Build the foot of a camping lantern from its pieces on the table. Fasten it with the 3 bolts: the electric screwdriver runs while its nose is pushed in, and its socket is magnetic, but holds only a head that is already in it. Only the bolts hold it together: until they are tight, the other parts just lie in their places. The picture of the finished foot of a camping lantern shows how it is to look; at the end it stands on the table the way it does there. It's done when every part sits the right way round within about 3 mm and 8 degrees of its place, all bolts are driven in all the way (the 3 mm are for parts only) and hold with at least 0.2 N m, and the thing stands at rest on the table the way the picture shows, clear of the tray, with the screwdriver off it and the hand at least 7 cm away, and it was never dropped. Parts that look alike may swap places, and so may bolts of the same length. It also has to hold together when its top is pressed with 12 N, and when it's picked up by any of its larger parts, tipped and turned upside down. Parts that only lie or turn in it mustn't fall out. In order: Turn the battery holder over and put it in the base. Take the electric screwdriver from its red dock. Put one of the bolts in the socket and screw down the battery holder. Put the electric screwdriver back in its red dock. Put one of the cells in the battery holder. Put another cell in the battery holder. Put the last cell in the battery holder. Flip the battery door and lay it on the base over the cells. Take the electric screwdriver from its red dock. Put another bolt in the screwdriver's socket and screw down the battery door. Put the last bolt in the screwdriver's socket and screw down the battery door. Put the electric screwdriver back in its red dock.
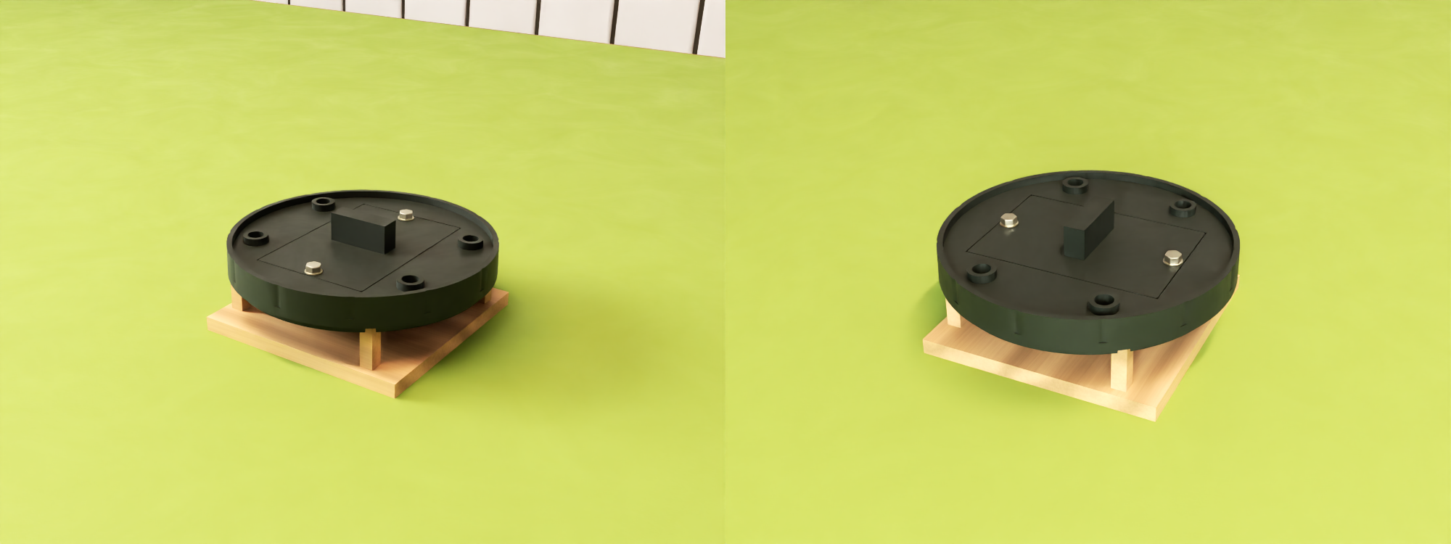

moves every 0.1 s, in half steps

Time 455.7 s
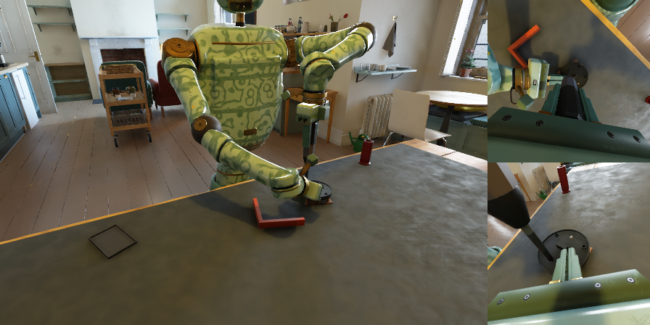C524 R554611444557549566576499435002e468562450 L547574449499600501564500577032e593500499

L500500502
L500500502
L498502502
hold
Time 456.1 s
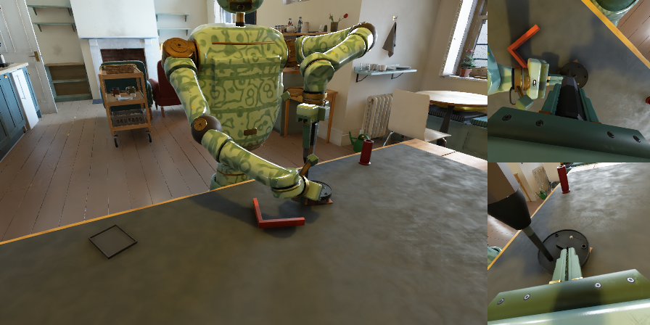C524 R554611444557549566576499435002e468562450 L547575449499600500564501577032e594500500

L498502500
L498502500
L498504498
L500502498
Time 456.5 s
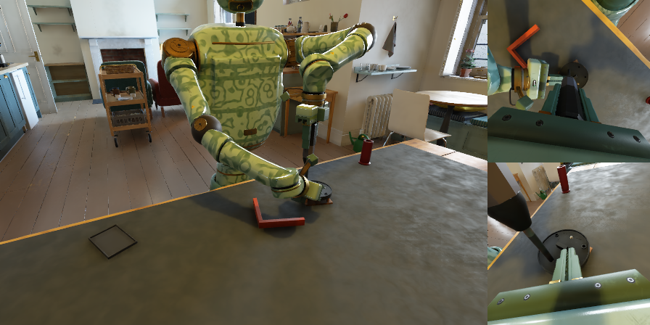C524 R553611444557549566576499434002e468562450 L546575449499600501564500577032e593500499

hold
hold
L502502500
hold
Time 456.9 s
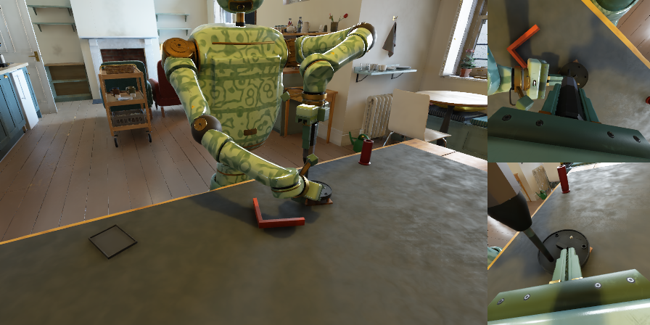C524 R553611444557549566576499434002e468562450 L547575448499600501564500577032e593500499

L502502502
hold
L500500502
hold
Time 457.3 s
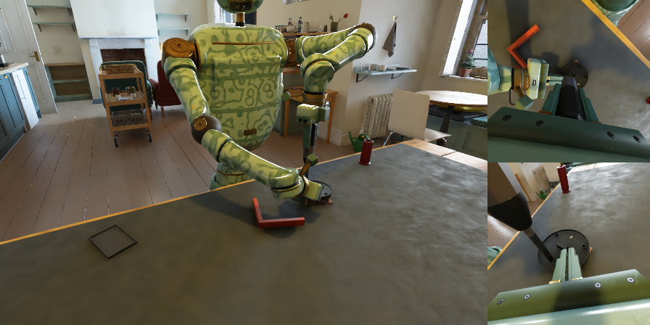C524 R553611444558549566576499435002e468562450 L547575449498600500564501577032e594500500

hold
hold
L500502500
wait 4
L500500500e494490497
L500504500
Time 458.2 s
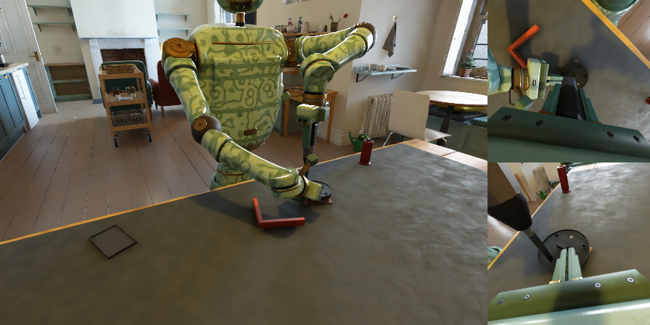C524 R553611444557549566576499435002e468562450 L547575449498600501564501577032e593499499

L498508500
L500508500
L500508500
L500508500
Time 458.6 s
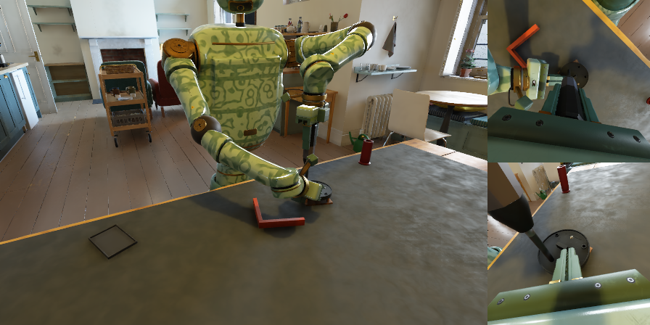C524 R553611444557549566576499435002e468563449 L547576449499600500564501577032e593499499

hold
hold
L500506500
L500508500
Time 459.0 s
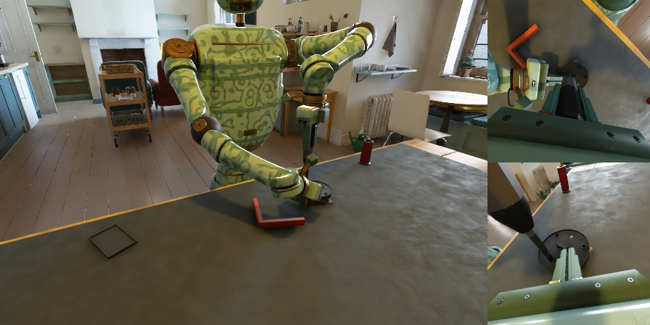C524 R553611444557549566576499435002e468563449 L547576449499600501564500577032e593499499

hold
hold
hold
hold
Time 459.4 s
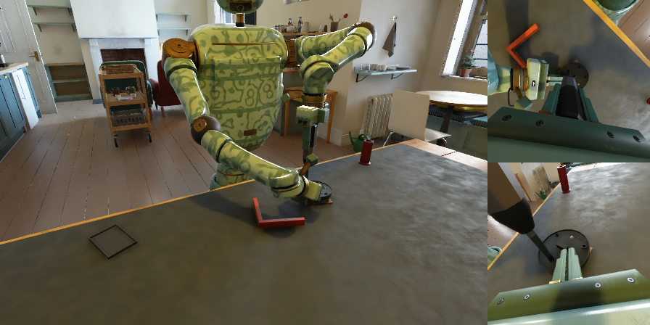C524 R553611444557549566576499435002e468563449 L547576449499600500564501577032e593499499

hold
hold
hold
L500508500
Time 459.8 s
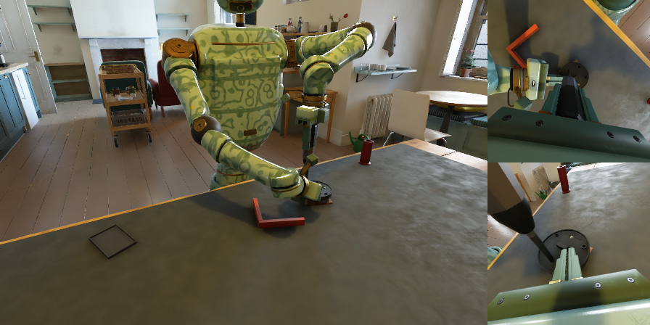C524 R553611444557549566576499435002e468563449 L547576449499600500564501577032e593499499

hold
hold
hold
hold
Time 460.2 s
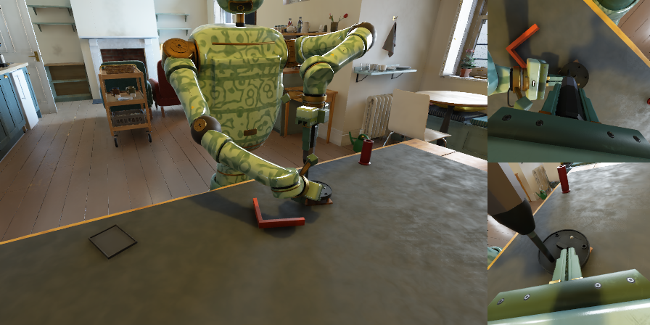C524 R553611444557549566576499435002e468563449 L547577449499600500564501577032e593500499

hold
hold
L500508500
hold
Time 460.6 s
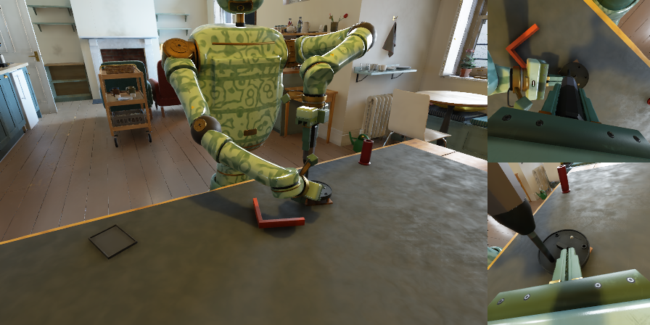C524 R553611444557549566576499435002e468563449 L547577449499600500564501577032e593500499

hold
hold
hold
hold
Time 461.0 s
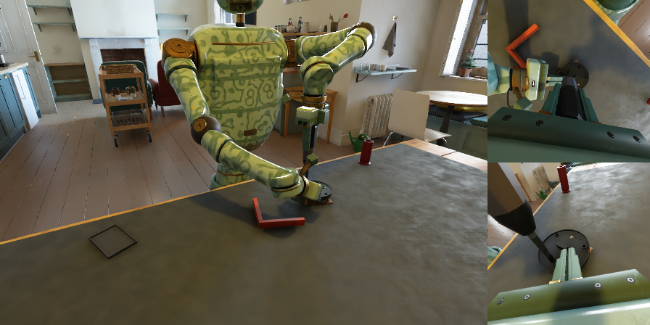C524 R553611444557549566576499435002e468563449 L547577449499600500564500577032e593500499

hold
hold
hold
hold
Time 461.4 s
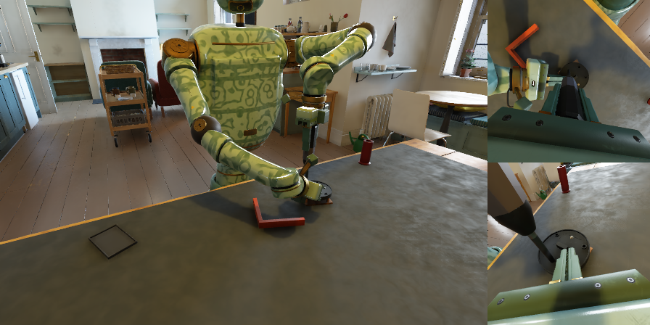C524 R553611444557549566576499435002e468563449 L547577449499600500564500577032e593500499

hold
hold
L500508500
hold
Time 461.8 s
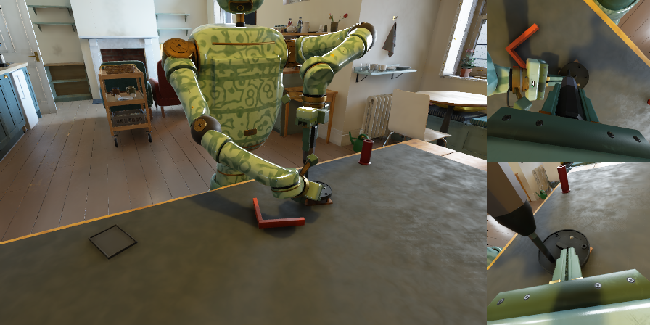C524 R553611444557549566576499435002e468563449 L547577449499600500564500577032e593500499

hold
hold
hold
hold
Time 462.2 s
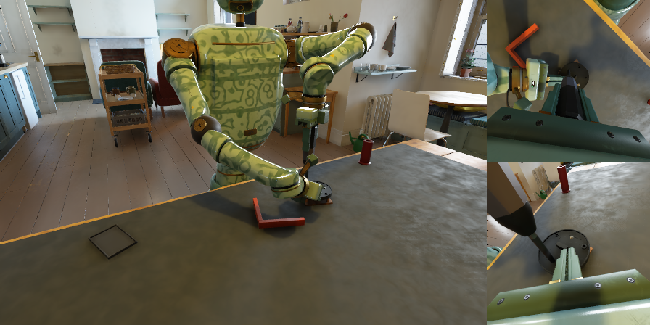C524 R553611444557549566576499435002e468563449 L547577449499600500564500577032e593500499

hold
L500508500
hold
hold
R498512500
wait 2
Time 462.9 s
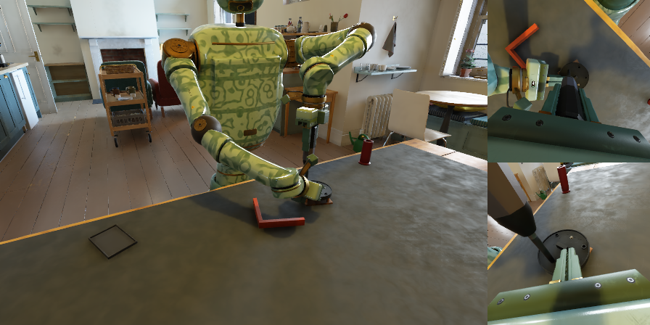C524 R554611444558549566576499435002e468562450 L547577449499600500564500577032e593500499

R496510500 Le496496499
L500506500
L500504500
L500500500
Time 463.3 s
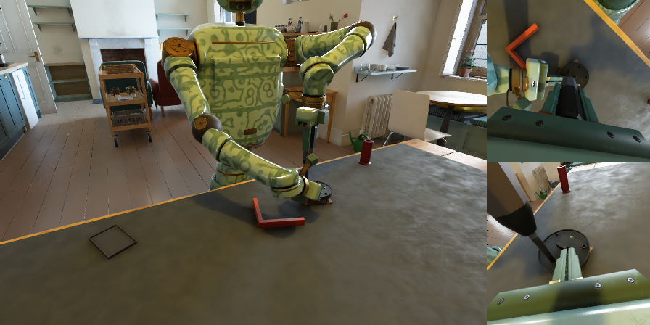C524 R553611444558549566576499435002e468562450 L547577449499600500564500577032e592499499

R498512500 L498494500
L498488500
R498510502 L498480500
R496510502 L500468502
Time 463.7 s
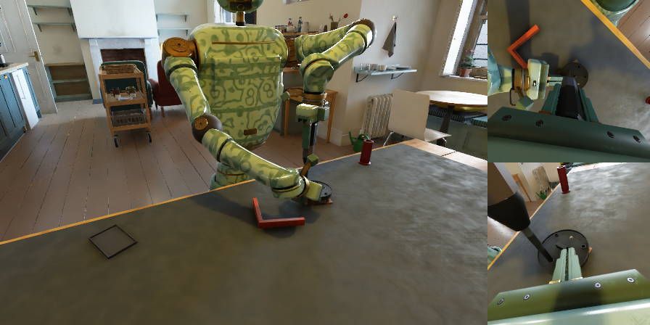C524 R554611444557549566576499435002e468562450 L546574449498600501564500577032e592497499

L500468502
L500472502
L500484500
hold
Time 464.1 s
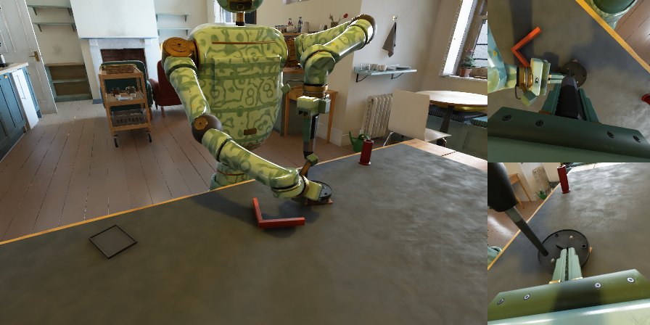C524 R553611444558549566576499434002e468562450 L546570449498600501564500577032e593494500

hold
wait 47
R496506500 L500494500
R496504500 L502492500
R490498499495498505500 L509486505
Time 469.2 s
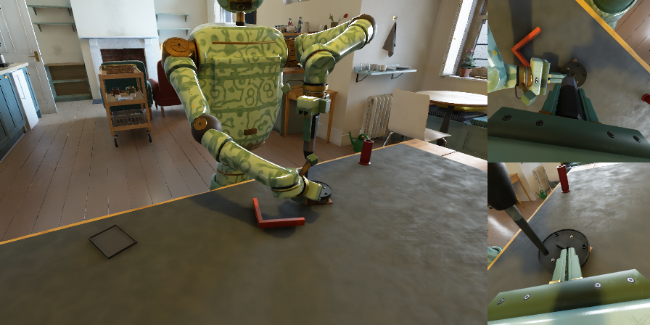C524 R553611444557549566576499435002e468562450 L547569449498600501564500577032e593494500

R480490498489498505500 L518482514
R465480496481496508500 L529478527
R449474492473492511500 L539476540
R430474488465488514500 L554480550
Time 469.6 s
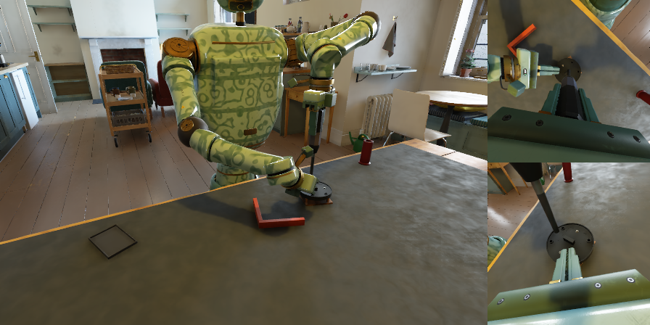C524 R546607443552561560578495438002e456562445 L553565454498600500564501577032e598491507

R416476486460486517500 L568484558
R407478485456484520500 L575484565
R399480484455482524500 L577482569
R395480485457480525500 L577482571
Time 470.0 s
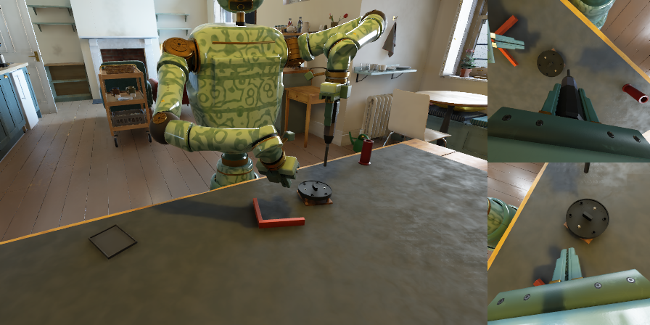C524 R527603439536584541585488449002e439556438 L568562467498600500564501577032e611489523

R395480485457478527500 L579482571
R399478484457478527500 L577482571
R403478482459480527500 L573482570
R415480484467482524500 L571484570
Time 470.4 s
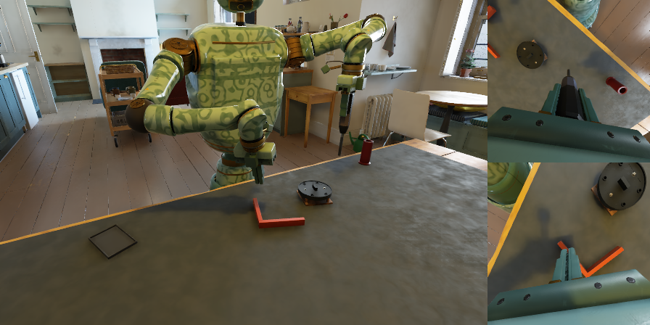C524 R506598436514598515594492466002e426546434 L585559482498600500564501577032e620491544

R430484486472484522500e473476493 L573486570
R450490490480488517500 L575490569
R467494492487492512500 L577492567
R481496494493496507500 L575492567
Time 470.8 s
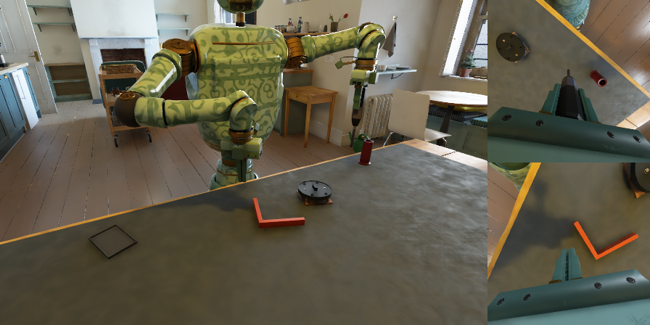C524 R494596434502600500597498475002e421542433 L601557497498600500564501577032e623498566

L573492568
L573492566
L572494560
L563496553
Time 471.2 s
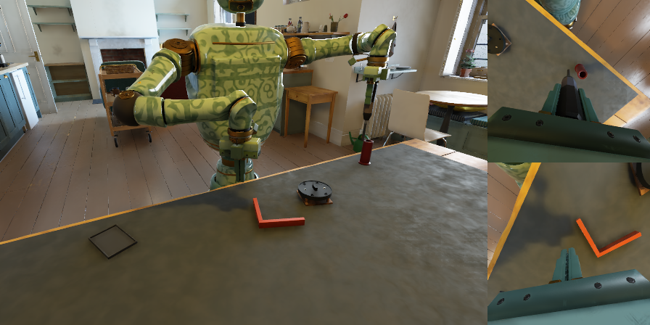C524 R493596434501600499597499476002e421541433 L616556510498600500564501577032e621507582

L548498546
L535498536
L525500521
L513500510
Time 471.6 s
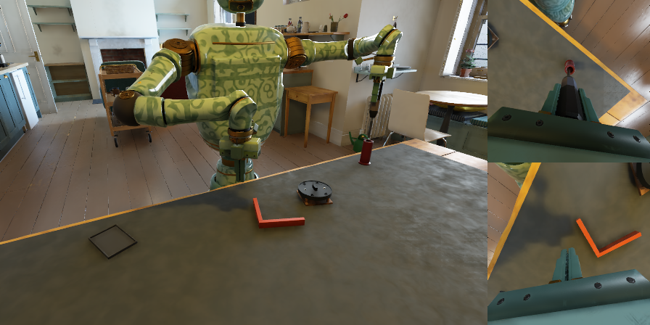C524 R493596434501600499597499476002e421541433 L624556518498600501564501577032e619512589

hold
hold
hold
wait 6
L500502500
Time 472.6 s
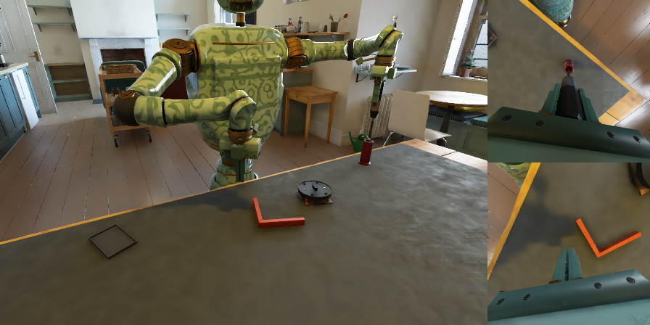C524 R494596434501600499597499476002e421541433 L625556518498600501564500577032e619512590

L500512500
L498530500
L496544500
L496554500
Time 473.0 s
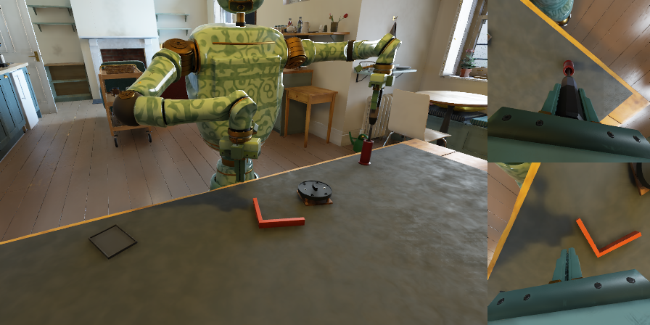C524 R494596434501600499597499476002e421541433 L625564518498600501564500577032e619513590

L498558500
L498558500
L496556500
L496542500
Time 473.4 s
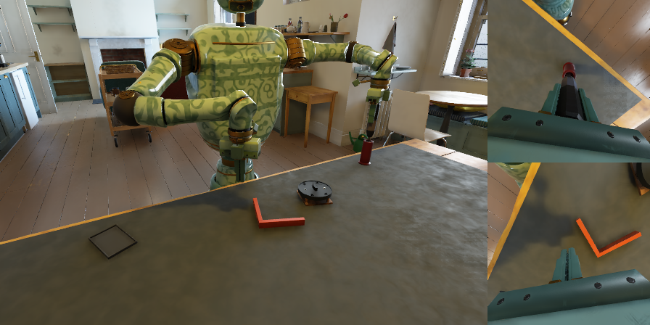C524 R494596434501600499597499476002e421541433 L624577518498600501564500577032e619515590

L496526502
L498510502
hold
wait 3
L500498500
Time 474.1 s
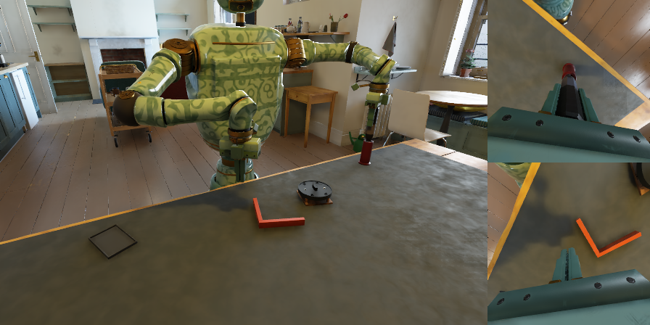C524 R494596434501600499597499476002e421541433 L624580518498600501564500577032e619515590

L502500502
L504504501
L502506502
L502506502
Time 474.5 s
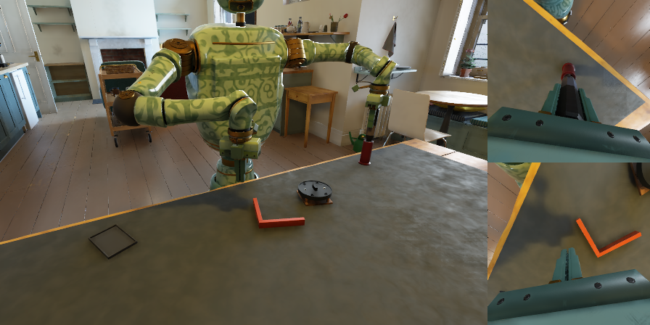C524 R494596434501600499597499476002e421541433 L625581518498600501564500577032e619515590

L500506502
L500506500
L502506500500500498500
L500496500500500500500
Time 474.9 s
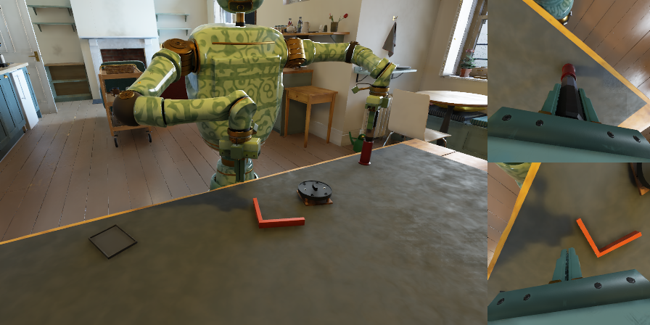C524 R493596434501600499597499476002e421541433 L625583518498600501564501577032e619515589

L502494502500500498500
hold
hold
hold
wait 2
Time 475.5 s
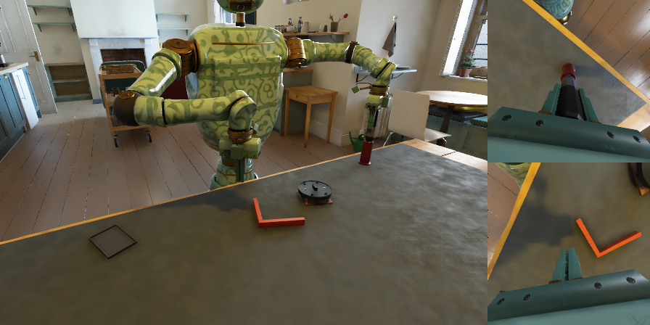C524 R493596434501600499597499476002e421541433 L625582519498600501564501577032e619515590

L502500500500500498524
hold
hold
hold
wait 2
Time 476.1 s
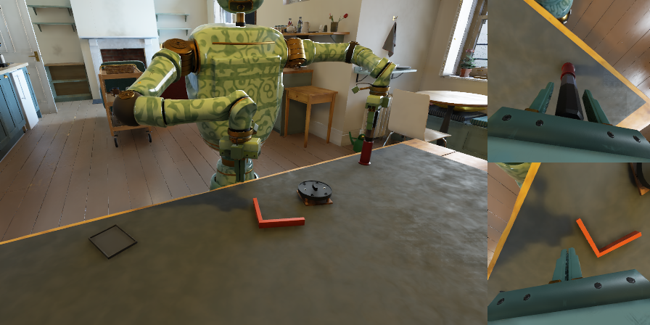C524 R493596434501600499597499476002e421541433 L625582518499600501564500577056e619515589

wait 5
L500494500
L502488500
L500476500
L498462502
